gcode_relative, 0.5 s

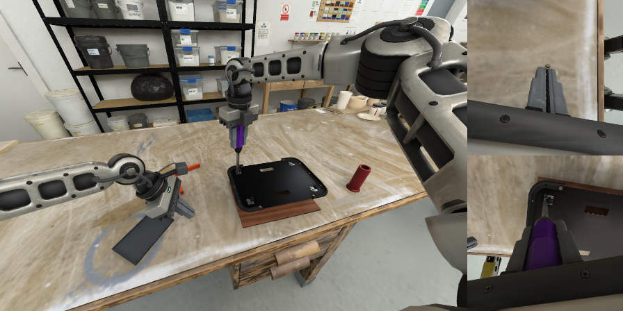R 545 -201 217, 0 1 -100, 26 -97 -1, 29. L 432 -8 85, -9 -49 -87, -96 26 -5, 2. Base. Head -20 35. Camera 123 -30 485, 77 -28 -57, -34 -94 0

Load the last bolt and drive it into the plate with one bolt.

T1 G91 G1 X-2.4 Y-0.9 Z22.6 A0.0 B0.0 C0.0 S0.2
T2 G91 G1 X-10.8 Y-21.0 Z8.6 A-5.4 B2.8 C19.2 S0.0
